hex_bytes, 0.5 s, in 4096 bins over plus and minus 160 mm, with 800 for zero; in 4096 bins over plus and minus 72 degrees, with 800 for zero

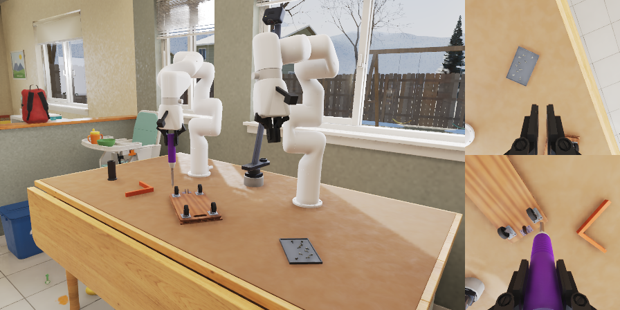R -255 240 1378, 0 100 2, -97 -1 25, 31. L 120 138 925, 10 97 -22, -89 -1 -46, 9. Camera 500, 0 21 98, 100 -2 0

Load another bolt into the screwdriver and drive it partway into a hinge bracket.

8077FD8AE800800800FFF8636E4B0C8B276A431E31
